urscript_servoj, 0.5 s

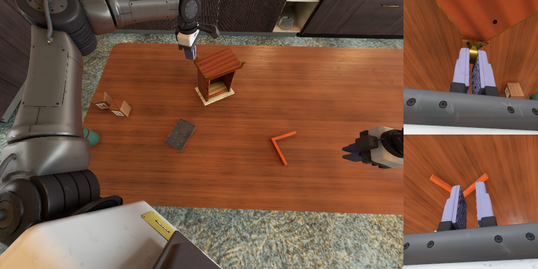R joints 83 50 -77 94 86 -98 117, 560 -301 209, -1 0 -100, -96 -28 0, 17. L joints 107 47 -117 76 106 -78 131, 614 376 211, 1 -2 -100, -96 -28 0, 9. Torso joints 269. Base. Head 35 69. Camera 206 32 632, 30 21 -93, 57 -82 0
servoj([1.4423, 0.8669, -1.3421, 1.6351, 1.5041, -1.7059, 2.0408]) # right
rq_move(210) # right
servoj([1.8718, 0.8128, -2.0427, 1.3187, 1.8552, -1.3682, 2.2828]) # left
rq_move(232) # left
set_torso([0.269])
set_base([0.000, 0.000, 0.0000])
set_head([0.6110, 1.1996])

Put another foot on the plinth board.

servoj([1.8623, 0.8145, -2.0409, 1.3255, 1.8505, -1.3587, 2.2890]) # left
rq_move(237) # left
set_head([0.6087, 1.1981])
